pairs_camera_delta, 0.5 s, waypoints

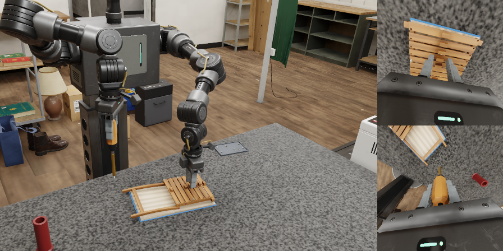R -246 24 1115, -8 89 44, -11 43 -90, 31. L 8 213 1315, -5 89 44, 36 43 -83, 32. Base. Camera 829, 5 -90 -44

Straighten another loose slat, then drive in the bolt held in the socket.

R: position x=-1 y=-2 z=-1 rotation rx=-0.1 ry=+0.4 rz=+0.5 grip=-31 | L: position x=+0 y=-12 z=-5 rotation rx=-0.1 ry=-0.3 rz=-0.2 | base forward=+0 left=+0 turn_left=+0.0
